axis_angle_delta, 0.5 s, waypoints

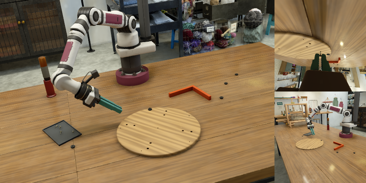R 393 -150 66, 5 76 -65, -99 10 4, 6. Camera 1395 -280 634, -88 19 -45, 26 96 -10

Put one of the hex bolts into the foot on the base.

position: -0.4 8.8 -1.8; rotation: 0.98 -0.21 -0.04 23.7; gripper: 0.0
